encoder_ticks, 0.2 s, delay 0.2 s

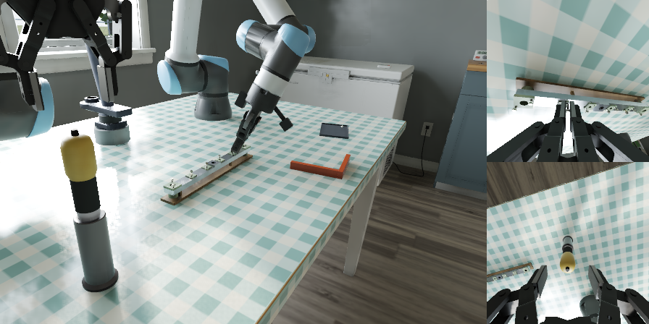R joints -14 -8 108 100 90 1, 508 -392 276, -1 0 -100, -26 -97 0, 63. L joints 18 16 117 119 68 -145, 416 69 64, -32 -28 -90, 36 -92 16, 5. Camera 843 -585 342, -49 78 -39, 84 54 3
1891,1960,3273,3181,3073,2064,63,2255,2229,3380,3404,2826,402,5

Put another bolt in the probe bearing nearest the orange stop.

1891,1960,3272,3180,3073,2064,63,2254,2234,3381,3409,2827,401,5
